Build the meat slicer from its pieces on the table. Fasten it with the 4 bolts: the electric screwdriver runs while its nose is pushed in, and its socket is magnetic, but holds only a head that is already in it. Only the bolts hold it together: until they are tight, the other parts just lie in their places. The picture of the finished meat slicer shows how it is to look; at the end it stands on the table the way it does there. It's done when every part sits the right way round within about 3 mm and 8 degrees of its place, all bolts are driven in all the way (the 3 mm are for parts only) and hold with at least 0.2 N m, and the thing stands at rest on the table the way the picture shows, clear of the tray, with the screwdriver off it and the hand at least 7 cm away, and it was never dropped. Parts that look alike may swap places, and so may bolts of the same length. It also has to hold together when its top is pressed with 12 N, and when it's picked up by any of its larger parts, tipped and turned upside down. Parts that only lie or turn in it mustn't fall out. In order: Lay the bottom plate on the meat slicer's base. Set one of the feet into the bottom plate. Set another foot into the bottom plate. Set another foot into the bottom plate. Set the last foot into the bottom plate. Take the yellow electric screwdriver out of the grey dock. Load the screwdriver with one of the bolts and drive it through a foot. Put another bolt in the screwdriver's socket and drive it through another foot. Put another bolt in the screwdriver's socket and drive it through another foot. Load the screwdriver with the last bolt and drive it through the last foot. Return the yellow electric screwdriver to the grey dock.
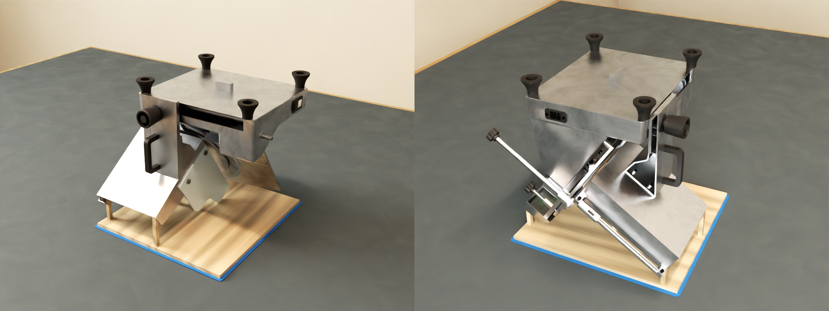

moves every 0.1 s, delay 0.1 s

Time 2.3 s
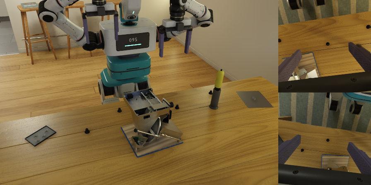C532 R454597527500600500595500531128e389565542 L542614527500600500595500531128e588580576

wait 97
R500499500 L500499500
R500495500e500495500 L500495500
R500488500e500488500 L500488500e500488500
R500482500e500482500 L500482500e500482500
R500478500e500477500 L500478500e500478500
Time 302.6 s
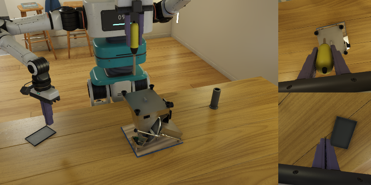C532 R403661450497600494411500545002e347574498 L495578470500600499595500531034e555531508

R530481502494463501500 L515483498e503485513
R530482502493463500500 L510490500
R531484503492463499500e502495497 L505495500
R533485503492463498500 L502499500
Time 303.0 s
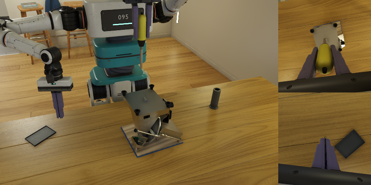C532 R416653451502599484401500490002e349573495 L501571469500600499595500531034e558525514

R534485503491463497500 L501500500
R535484504491463494500
R536484505492463493500
R536484505492463491500
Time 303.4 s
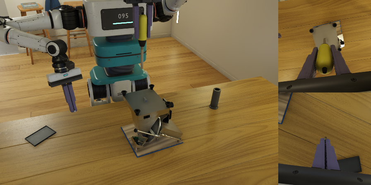C532 R431646452519595476421500438002e349572494 L501572469500600499595500531034e558525514

R537485506492464490500
R536486507494464488500
R536486508495464487500
R536486509497464485500
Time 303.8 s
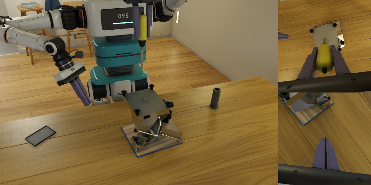C532 R445640454541589482459500409002e348572495 L501571469500600499595500531034e558525514

R535486510498464484500e509499486
R535485511500466483500 Le498501501
R536485512502467482500e520504473
R539483513505471480500 Le498502501
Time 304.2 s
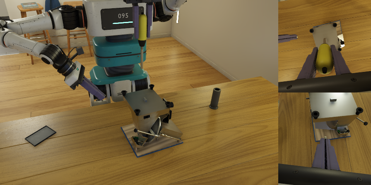C532 R463633459566574512517501401002e352573489 L501572469500600499595500531034e558524514

R542481513507476477500e529513469
R545481515510483475500 Le498503500
R546477513512490474500e529527480
R545480514513495476500
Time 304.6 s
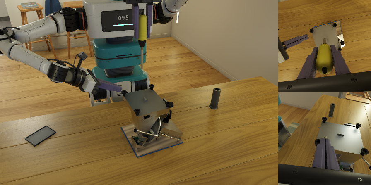C532 R481625464578545543547500412002e364578476 L501571469500600499595500531034e558526514

R542485513512499478500
R535487510509501483500
R526491509507501489500
R517495506504500494500
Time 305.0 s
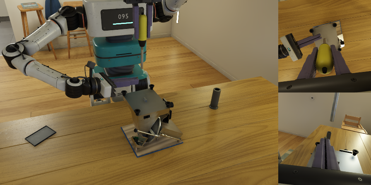C532 R498618469586514549550500413002e375592471 L501572469500600499595500531034e558525514

R509498504
hold
R500500501
hold
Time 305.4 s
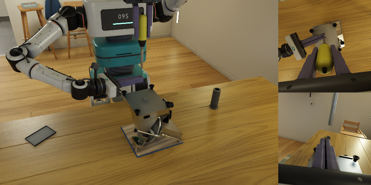C532 R502617470586510550550500413002e378596471 L501572469500600499595500531034e558525514

R500500500
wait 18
L500501501
L500503501
L499507502
L499510503
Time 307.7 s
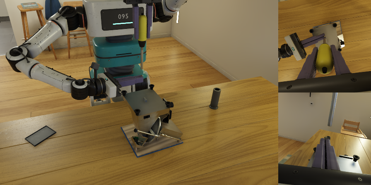C532 R502617470586510550550500413002e378595471 L501572469500600499595500531034e559525514

L500511503
L500511502
L499510501
L499508500
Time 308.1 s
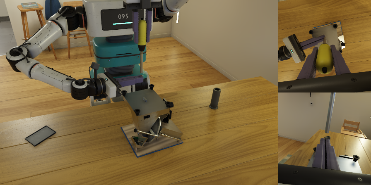C532 R502617470586510550550500413002e378595471 L501577470500600499595500531034e560527513

L500505500
L500504501
L500504501
R500498500 L500505501
